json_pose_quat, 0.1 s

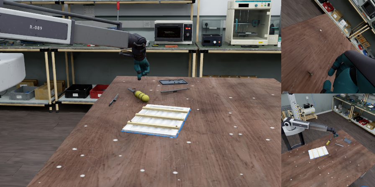R 507 691 807, 11 -12 -99, -2 99 -13, 0, tips 17 34 104, 19 62 104, 6 36 87, -9 31 78, -18 32 70. Base. Camera 647 -892 1165, -8 96 -26, 100 9 0
{"arm": {"position": [0.507, 0.691, 0.807], "rotation": [0.054, -0.014, 0.997, -0.062], "gripper": 0.000, "thumb": [0.017, 0.034, 0.104], "index": [0.019, 0.062, 0.104], "middle": [0.006, 0.036, 0.087], "ring": [-0.009, 0.031, 0.078], "little": [-0.018, 0.032, 0.070]}, "base": [0.000, 0.000, 0.000]}

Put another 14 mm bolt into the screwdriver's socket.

{"arm": {"position": [0.506, 0.694, 0.794], "rotation": [0.054, -0.015, 0.997, -0.060], "thumb": [0.018, 0.034, 0.103], "index": [0.018, 0.062, 0.105], "ring": [-0.009, 0.032, 0.078], "little": [-0.018, 0.033, 0.071]}}
